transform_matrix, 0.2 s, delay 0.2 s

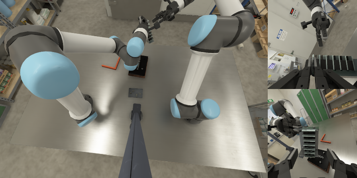R 607 -82 318, -59 76 -27, 76 41 -50, 76. L 513 -7 365, 95 -15 -27, -31 -45 -84, 5. Camera -104 6 838, 36 4 -93, 10 -100 0
right matrix: 0.266 0.761 -0.592 0.607 0.503 0.414 0.759 -0.082 0.823 -0.499 -0.272 0.318; gripper: 0.076
left matrix: -0.009 -0.313 0.950 0.513 -0.882 -0.446 -0.155 -0.007 0.472 -0.839 -0.272 0.365; gripper: 0.005

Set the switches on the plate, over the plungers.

right matrix: 0.263 0.765 -0.588 0.604 0.504 0.411 0.760 -0.077 0.823 -0.496 -0.277 0.317
left matrix: 0.128 -0.261 0.957 0.522 -0.863 -0.504 -0.022 0.000 0.489 -0.823 -0.290 0.371; gripper: 0.000
